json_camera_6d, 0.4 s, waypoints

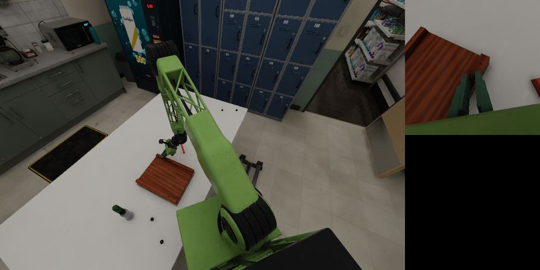R -293 158 1058, -62 64 45, -30 -72 63, 13. Base. Head -19 50. Camera 964, 0 -64 -77
{"arm": {"position": [-0.293, 0.158, 1.058], "rotation": [-0.728, -0.255, -0.637, -0.295, -0.722, 0.626], "gripper": 0.013}, "base": [0.000, 0.000, 0.000], "head": [-0.335, 0.872]}

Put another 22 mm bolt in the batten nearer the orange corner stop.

{"arm": {"position": [-0.292, 0.152, 1.053], "rotation": [-0.728, -0.255, -0.637, -0.295, -0.722, 0.626], "gripper": 0.013}, "base": [0.000, 0.000, 0.000], "head": [-0.333, 0.872]}
